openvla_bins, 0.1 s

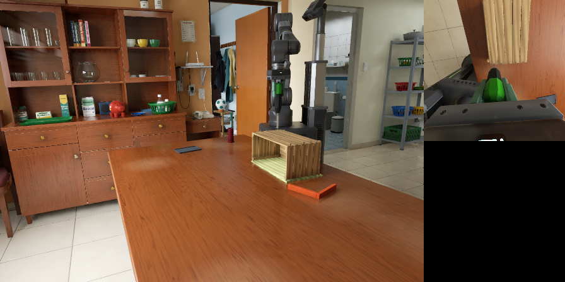R 337 -239 1415, 4 97 24, -94 11 -32, 33. Base. Camera 1210, -3 -97 -23

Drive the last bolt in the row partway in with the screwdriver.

128 128 128 128 128 128 0 128 128 128
